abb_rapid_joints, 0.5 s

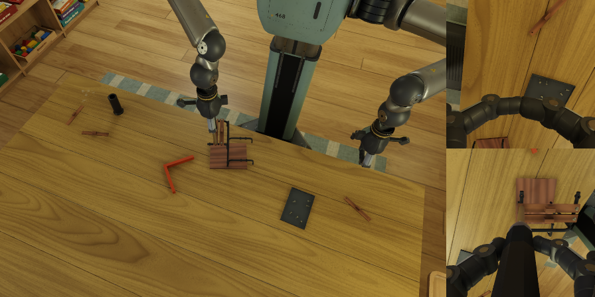R joints 121 26 -125 99 -64 29 -46, 538 -148 314, -6 4 -100, -89 -45 4, 21, tips 0 -21 144, 23 78 145, 0 18 145, -23 78 145. L joints 108 64 -110 116 -84 6 -29, 454 345 264, 0 0 -100, 99 17 0, 0, tips 0 7 128, 23 -81 144, 0 -4 130, -23 -80 144. Torso joints 804. Base. Camera 1105 111 1143, -50 -19 -85, -36 93 0
T_ROB_R: MoveAbsJ [121.3,25.5,-125.4,98.7,-64.0,28.5,-46.1], vmax, fine, tool0;
T_ROB_R: g_MoveTo 21.4;
T_ROB_R: Set_thumb [0.0,-21.5,143.6];
T_ROB_R: Set_index [23.0,77.8,145.4];
T_ROB_R: Set_middle [0.0,17.6,144.8];
T_ROB_R: Set_ring [-23.0,77.6,144.9];
T_ROB_L: MoveAbsJ [108.2,63.7,-109.8,116.1,-83.6,5.5,-28.9], vmax, fine, tool0;
T_ROB_L: g_MoveTo 0.0;
T_ROB_L: Set_thumb [0.0,7.1,127.6];
T_ROB_L: Set_index [23.0,-80.5,143.9];
T_ROB_L: Set_middle [0.0,-4.3,129.8];
T_ROB_L: Set_ring [-23.0,-80.3,143.6];
Set_torso [803.5];
Set_base [0.0,0.0,0.0];

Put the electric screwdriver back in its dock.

T_ROB_R: MoveAbsJ [123.7,23.3,-123.2,108.1,-65.9,18.9,-36.0], vmax, fine, tool0;
T_ROB_R: g_MoveTo 6.5;
T_ROB_R: Set_thumb [0.0,-1.7,135.8];
T_ROB_R: Set_index [23.0,78.5,144.7];
T_ROB_R: Set_middle [0.0,-12.0,130.4];
T_ROB_R: Set_ring [-23.0,77.6,144.6];
T_ROB_L: MoveAbsJ [108.3,64.0,-109.8,116.4,-83.6,5.4,-28.8], vmax, fine, tool0;
T_ROB_L: Set_thumb [0.0,5.6,126.7];
T_ROB_L: Set_index [23.0,-80.6,144.0];
T_ROB_L: Set_middle [0.0,-0.7,127.2];
T_ROB_L: Set_ring [-23.0,-80.9,143.5];
Set_base [0.1,-0.1,0.0];
